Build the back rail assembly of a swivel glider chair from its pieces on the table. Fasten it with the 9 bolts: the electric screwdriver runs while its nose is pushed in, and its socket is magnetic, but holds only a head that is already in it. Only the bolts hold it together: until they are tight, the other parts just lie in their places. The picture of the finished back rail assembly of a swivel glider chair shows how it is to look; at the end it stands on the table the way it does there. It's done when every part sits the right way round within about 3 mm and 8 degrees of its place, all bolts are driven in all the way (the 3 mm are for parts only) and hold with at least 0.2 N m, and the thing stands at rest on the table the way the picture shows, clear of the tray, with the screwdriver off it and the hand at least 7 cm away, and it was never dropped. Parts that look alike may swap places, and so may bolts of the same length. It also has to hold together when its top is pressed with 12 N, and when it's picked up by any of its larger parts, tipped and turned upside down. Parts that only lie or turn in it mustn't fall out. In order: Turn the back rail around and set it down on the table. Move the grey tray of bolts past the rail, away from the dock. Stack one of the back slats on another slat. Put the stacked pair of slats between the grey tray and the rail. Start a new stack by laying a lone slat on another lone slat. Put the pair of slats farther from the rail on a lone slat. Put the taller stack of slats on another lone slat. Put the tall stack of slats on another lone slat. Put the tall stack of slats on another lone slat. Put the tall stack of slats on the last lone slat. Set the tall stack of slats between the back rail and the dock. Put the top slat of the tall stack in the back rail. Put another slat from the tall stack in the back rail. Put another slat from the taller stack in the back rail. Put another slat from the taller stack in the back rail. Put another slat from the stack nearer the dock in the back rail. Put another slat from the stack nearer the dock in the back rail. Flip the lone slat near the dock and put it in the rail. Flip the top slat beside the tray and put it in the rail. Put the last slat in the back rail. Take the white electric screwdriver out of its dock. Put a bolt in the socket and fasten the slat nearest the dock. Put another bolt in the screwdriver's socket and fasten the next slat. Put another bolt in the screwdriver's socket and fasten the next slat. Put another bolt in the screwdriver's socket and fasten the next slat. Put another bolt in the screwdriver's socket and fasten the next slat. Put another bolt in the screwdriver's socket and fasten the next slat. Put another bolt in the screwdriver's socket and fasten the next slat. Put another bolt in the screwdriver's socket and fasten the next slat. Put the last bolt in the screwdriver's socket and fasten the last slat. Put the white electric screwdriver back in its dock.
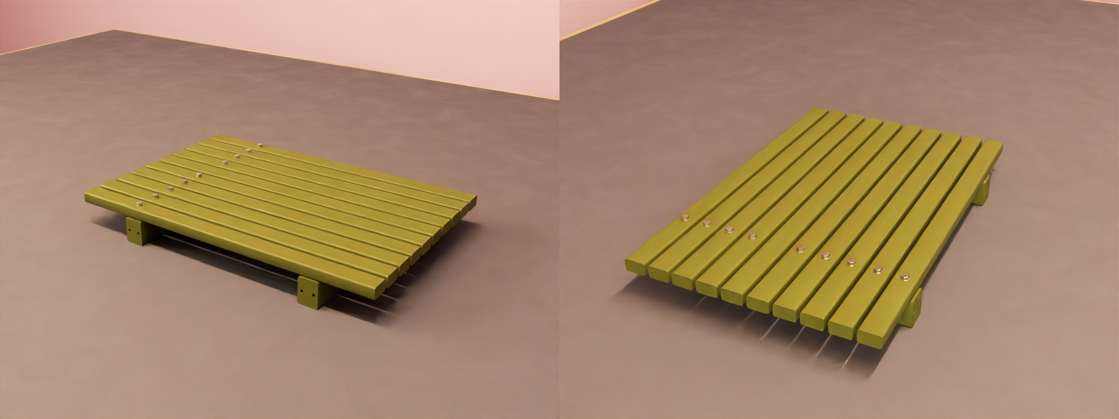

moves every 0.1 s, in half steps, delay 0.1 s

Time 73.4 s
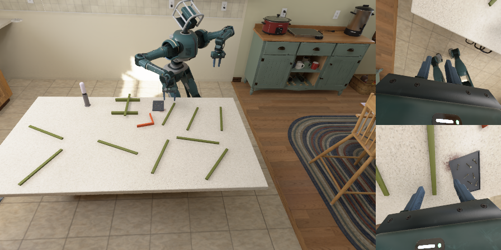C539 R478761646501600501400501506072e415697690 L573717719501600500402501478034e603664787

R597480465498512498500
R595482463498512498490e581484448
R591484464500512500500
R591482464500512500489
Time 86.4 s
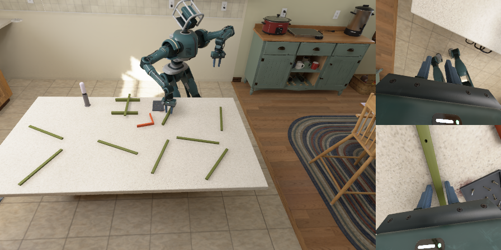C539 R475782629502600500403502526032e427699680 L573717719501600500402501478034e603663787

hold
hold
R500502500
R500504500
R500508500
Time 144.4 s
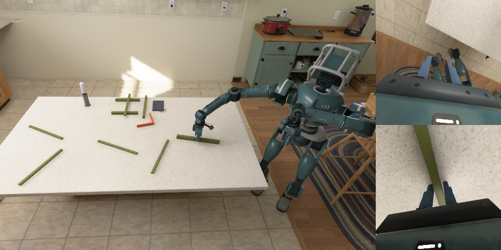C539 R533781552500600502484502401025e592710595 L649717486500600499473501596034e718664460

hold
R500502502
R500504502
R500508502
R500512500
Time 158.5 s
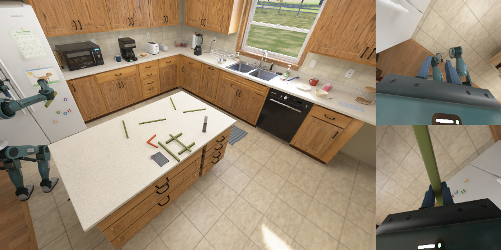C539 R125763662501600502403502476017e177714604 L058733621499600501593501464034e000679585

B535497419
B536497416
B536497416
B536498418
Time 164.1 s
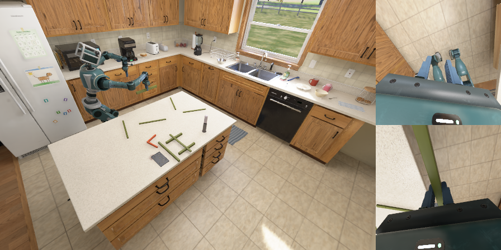C539 R382763743502600499431502572017e358714671 L312733780500600501516501401034e246679814

B522500500
B517500500
B511500500
hold
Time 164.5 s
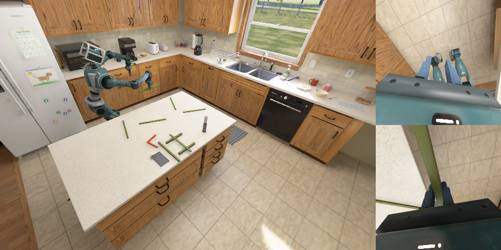C539 R388763750502600499431502572017e365714679 L319733787500600501516501401034e253679821

B501500493
B500500478
B500500460
B500500448
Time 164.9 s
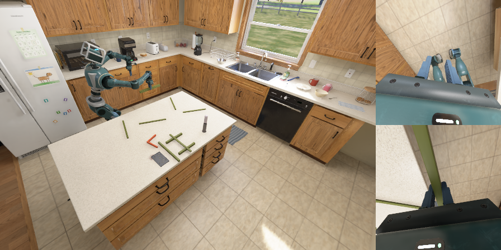C539 R390762747502600499433502574017e365714676 L322733786500600501513501401034e257679821

B500500444
B500500448
B500500460
B500500478
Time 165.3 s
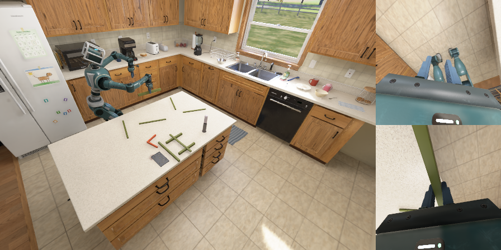C539 R393763721502600499446502584017e356714656 L332733771500600501497501400034e274679817

hold
hold
hold
hold
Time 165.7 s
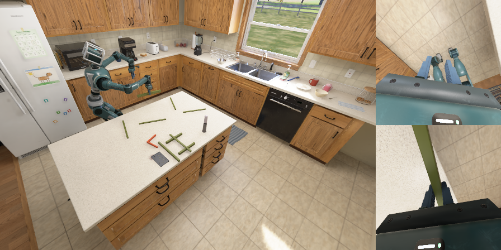C539 R393763716502600499449502586017e354714652 L334733768500600501493501400034e277679816

hold
hold
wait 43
R498500489500504500500
R494500471500512500500
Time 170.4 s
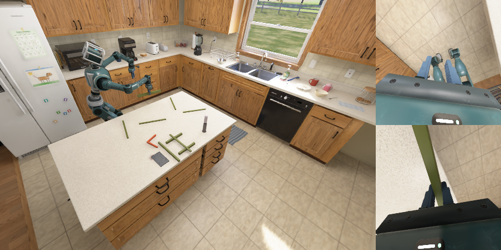C539 R393763716502600499449502586017e354714652 L334733768500600501493501400034e277679816

R488500444500520500500
R483502419500530500500
R481502408500534500500
R479502402500536500500
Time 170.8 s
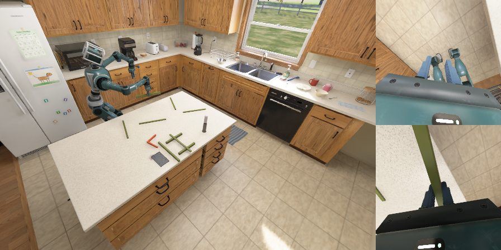C539 R391763704502600499462502593017e349714641 L334733768500600501493501400034e277679816

R479502402501536502500
R477502401500538503500
R478502398498538501500
R479502399500536500500
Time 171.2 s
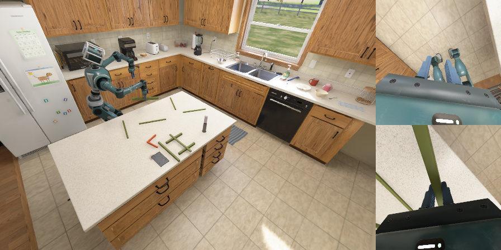C539 R387764685502600499486501599017e338714624 L334733768500600501493501400034e277679816

R480500401500536500500
R479500402498536501500
R479502405498536501500
R476502402500538500500
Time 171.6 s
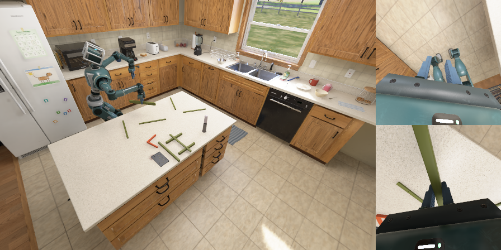C539 R383764663501600499515501599017e324712612 L334733768500600501493501400034e277679816

R475502400500538500500e433496465
R477502401500536500500
R480502401498536501500
R479502399498536501500
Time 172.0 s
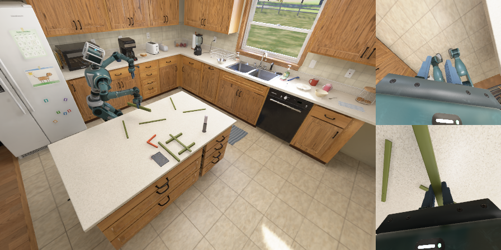C539 R377765638500600499545501589017e309710604 L334733768500600501493501400034e277680816

R478502398500536500500e450498485
R478500398500536500500 Le501496502
R481500398500538500500e462500490
R481502398499538498500
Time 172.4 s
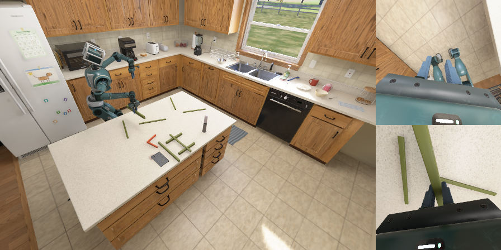C539 R373766616499600499568501573017e299708601 L334733767500600501493501400034e277680816

R479504405497536500500
R480502409498534501500
R483500422500530500500
R490498445500520500500
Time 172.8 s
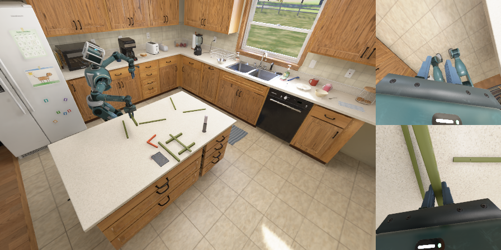C539 R369766594499600499586502551017e293709600 L334733768500600501493501400034e277680816

R495498473497510500500
R498498491
R499498498500500500500
hold
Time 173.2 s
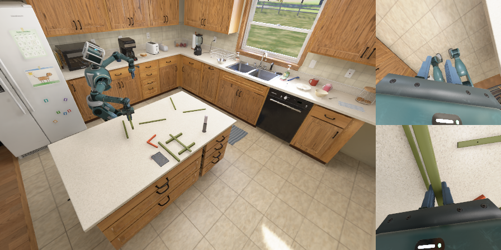C539 R367766586499600498591502542017e293708599 L334733768500600501493501400034e277680816

R501500502
hold
hold
hold
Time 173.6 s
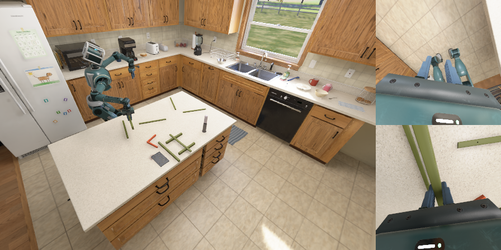C539 R367766586499600499591501542017e293708599 L334733768500600501493501400034e277680816

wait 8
R496502501
R489514502
R474530504
R458548507e461508494
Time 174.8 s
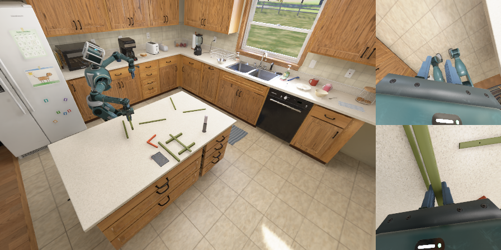C539 R366768586499600499591502542017e292708599 L334733768500600501493501400034e277680816

R448560510
R442566513
R443568510
R454564508
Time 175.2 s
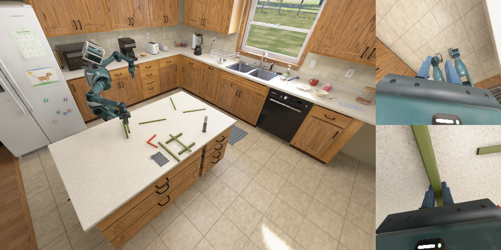C539 R354783589499600498591502542017e282710598 L334733768500600501493501400034e277679816

R469556503
R486544499
R496534498e503514500
R500518500
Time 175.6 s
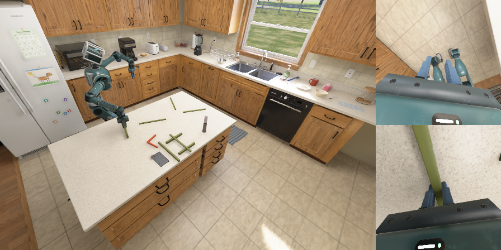C539 R348795589499600499591501542017e278711598 L334733768500600501493501400034e277679816

R500506500
hold
R500500500500500500515
R500500500500500500509
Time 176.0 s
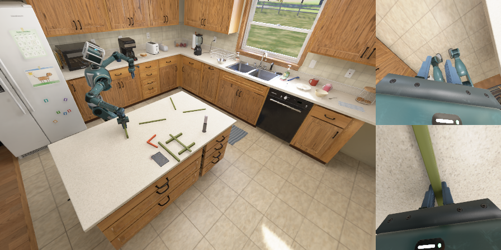C539 R348797589499600499591501542018e279713598 L334733768500600501493501400034e277680816

hold
hold
hold
R500502500
R500506500
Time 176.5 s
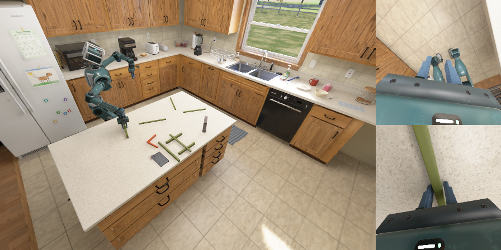C539 R348797589499600499591501542026e279713598 L334733768500600501493501400034e277680816

R500512500
R498512501
R498508501
R500504500
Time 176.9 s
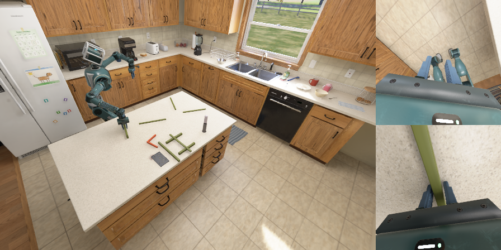C539 R348799589499600499591502542026e280713598 L334733768500600501493501400034e277680816

R500502500
hold
R500500500500500500474
hold
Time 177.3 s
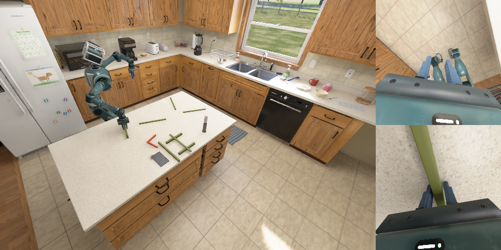C539 R348799589499600499591501542026e280713598 L334733768500600501493501400034e277680816

hold
hold
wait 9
R500498500
R500488500
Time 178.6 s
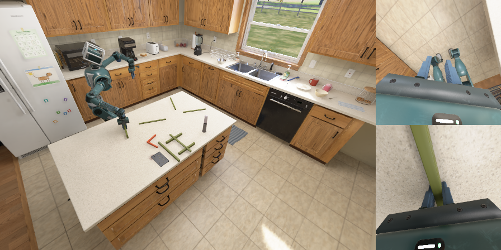C539 R348799589499600499591502542017e280713598 L334733768500600501493501400034e277680816

R502472499
R506448500500506500500
R517440504500514500500
R535450510500528500500
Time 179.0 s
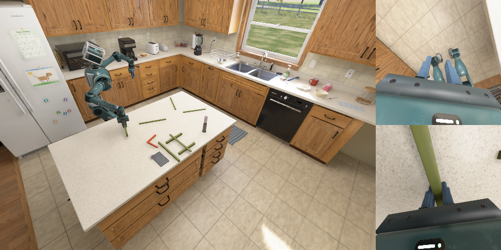C539 R349791589499600499592501539017e278711598 L334733768500600501493501400034e277680816

R554462514500540500500
R567470516500548500500e557506501
R571474518500550500500
R573476517500550500500
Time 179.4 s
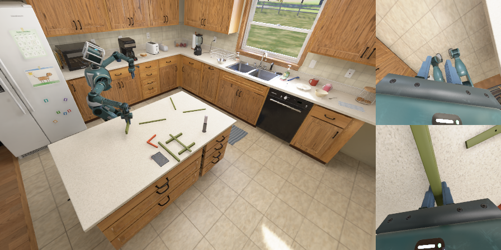C539 R362783592499600499600501508017e286711599 L334733767500600501493501400034e277679816

R567478516500550500500
R567476519500552500500
R567474519500550500500
R568472518499550498500
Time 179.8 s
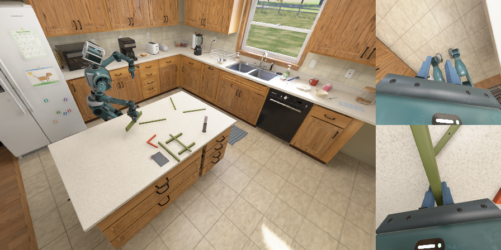C539 R377779596498600500595502469017e300711601 L334733768500600501493501400034e277679816

R568474518499552498500
R567476519500550500500
R567476519500550500500
R567476519500552500500
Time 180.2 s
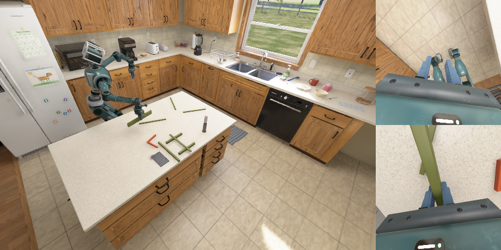C539 R390774599498600501579502438017e315712607 L334733768500600501493501400034e277679816

R565476518499552498500
R565476518499548498500
R560478514500544500500
R543484510500532500500
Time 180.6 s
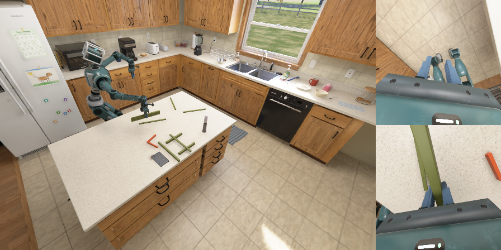C539 R406768603499600502545502411017e330712616 L334733768500600501493501400034e277679816

R525488505499518498500
R511492501499508498500
hold
R500498500500500500500
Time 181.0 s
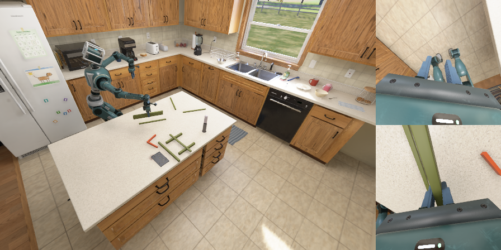C539 R411766604499600501533502406017e338712624 L334733768500600501493501400034e277679816

hold
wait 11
R501502504
R503512513
R507528526
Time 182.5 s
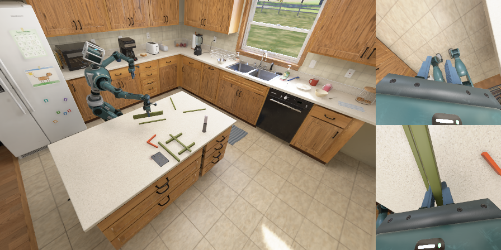C539 R411767605499600502533502406017e338712624 L334733768500600501493501400034e277679816

R511546541
R516562555
R517568559
R514570556
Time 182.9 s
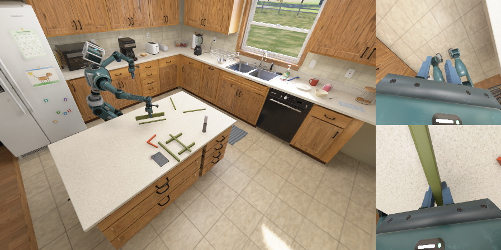C539 R414777613499600501533502406017e339716626 L334733768500600501493501400034e277679816

R511564543
R508556530e517516525
R503544516 Le500500500
R500532506498500501500
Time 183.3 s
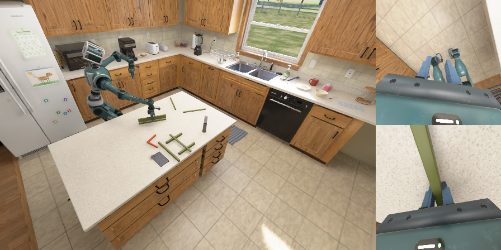C539 R416792623499600502533502406017e343721631 L334733768500600501493501400034e277679816

R500518500
R500504500500500500500e503494503
hold
R499500498500500500515
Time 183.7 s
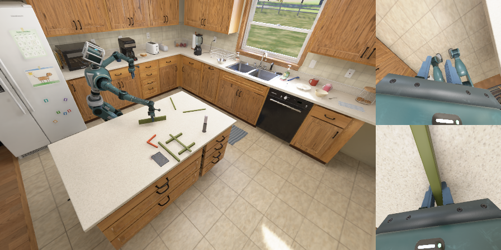C539 R416797624499600501533501406017e344723633 L334733768500600501493501400034e277679816

R500500500500500500509
hold
hold
R500502500
R500504500
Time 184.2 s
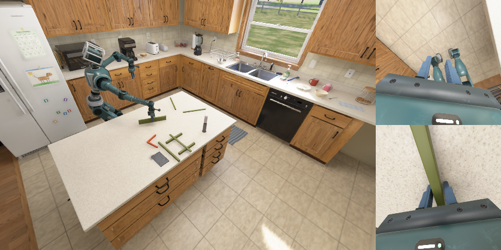C539 R416797624499600501533502405026e344722633 L334733768500600501493501400034e277679816

R501506502
R501510502
R500512500
R499508498
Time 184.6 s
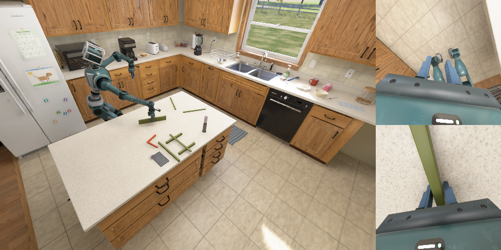C539 R416798624499600501533502405026e344723633 L334733768500600501493501400034e277679816

R499504498
R499502498
hold
R500500500500500500474
hold
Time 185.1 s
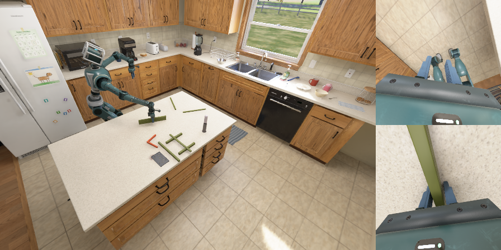C539 R416799624499600501533502405026e344724634 L334733768500600501493501400034e277679816

hold
hold
hold
hold
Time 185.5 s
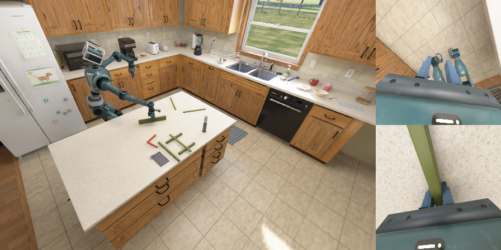C539 R416799624499600501533502405017e344724634 L334733768500600501493501400034e277679816

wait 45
R500496500
R500486500
R498466504
R496440514
R490436535500498500500
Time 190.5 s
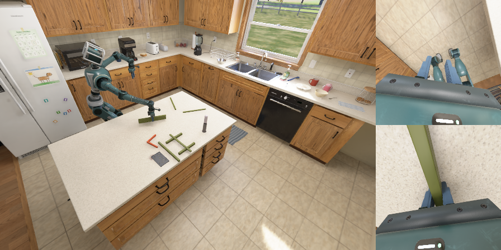C539 R416794624499600501533501405017e343722632 L334733768500600501493501400034e277679816

R485446563500496500500
R483460584501494502500
R479468595501494502500
R477470599502494499500
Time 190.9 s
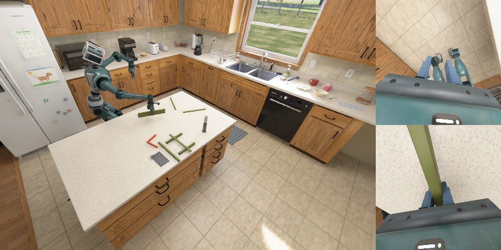C539 R413784637499600501535501406017e339717626 L334733768500600501493501400034e277679816

R476470597502492499500
R477470599501492502500e510488512
R477470599501494502500
R477470599500494500500
